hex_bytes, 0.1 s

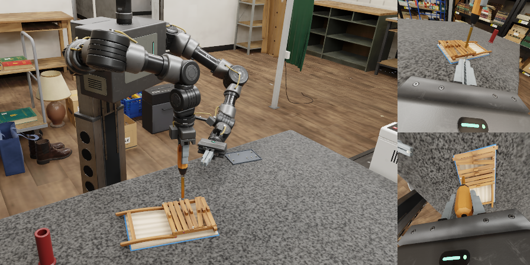R -21 610 1046, 0 100 0, 30 0 -95, 31. L 59 730 1219, -34 16 -93, -94 0 34, 2. Base. Camera 829, 2 44 90, 100 -5 0

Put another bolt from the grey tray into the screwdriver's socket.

8287DA7A0800800800FFF800800800800800800F8C800800800
